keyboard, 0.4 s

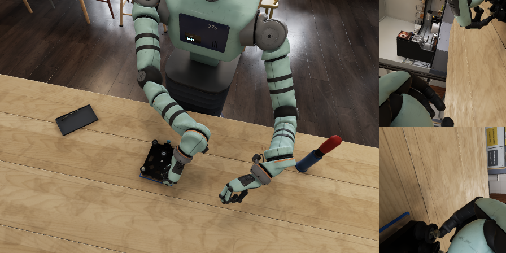R -33 740 271, -51 84 19, -15 13 -98, 14, tips 13 20 105, 13 58 106, 5 36 62. L 169 671 162, -20 81 -54, 92 35 17, 5, tips 14 -27 90, 15 -53 91, 5 -36 62. Base. Camera 1554, 6 84 54, 100 -7 0

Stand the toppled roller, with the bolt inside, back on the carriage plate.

R> a5 f8 w1
